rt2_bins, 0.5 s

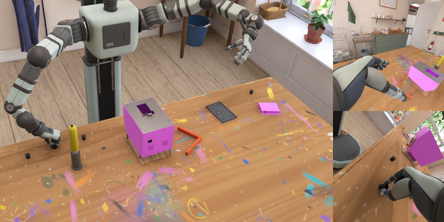R 409 -416 16, 0 0 -100, 20 98 0, 6, tips 13 26 104, 13 52 105, 6 37 56, -8 35 50. L 550 377 390, -16 -77 -61, -98 21 0, 81, tips 13 10 103, 18 -89 104, 3 -89 105, -11 -90 102. Base. Camera 1664 -603 1218, -67 40 -63, 47 88 7

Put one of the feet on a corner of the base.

0 130 130 148 128 128 127 255 128 128 128 128 128 128 128 128 128 128 128 128 128 128 128 128 128 128 0 128 128 128 128 128 128 128 128 128 128 128 128 128 128 128
